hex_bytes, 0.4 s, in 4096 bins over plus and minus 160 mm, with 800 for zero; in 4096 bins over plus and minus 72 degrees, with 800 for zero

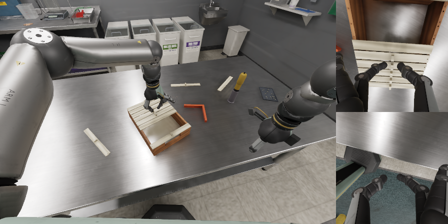R 330 453 229, 0 100 0, 83 0 55, 22, tips 0 -20 145, 23 101 130, 0 19 146, -23 102 129. L -68 512 480, 0 100 0, -83 0 -55, 22, tips 0 21 145, 23 -102 129, 0 -19 146, -23 -103 129. Base. Camera 646, 0 75 66, 100 0 0

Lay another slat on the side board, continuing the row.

800800800800800800D4F8008008008008008008008008008008008007909F18567FC7FF8F4D30800800800800800800800800800800800800800800800
